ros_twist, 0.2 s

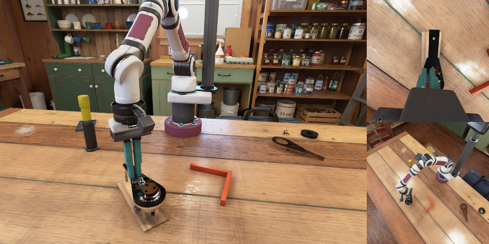R 467 -62 97, 0 0 -100, -60 80 0, 6. Camera 861 99 395, -92 -10 -38, -12 99 1

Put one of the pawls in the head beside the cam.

twist: {linear: {x: 0.000, y: 0.000, z: -0.035}, angular: {x: -0.03, y: -0.03, z: 0.00}}
gripper: {position: 0.005}
